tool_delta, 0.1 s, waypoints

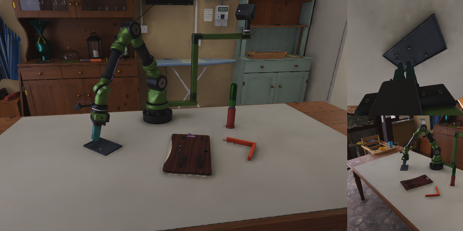R -351 469 940, -21 97 -12, 47 -1 -88, 10. Camera 507, 0 36 93, 100 0 0

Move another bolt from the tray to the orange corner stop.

R500501500
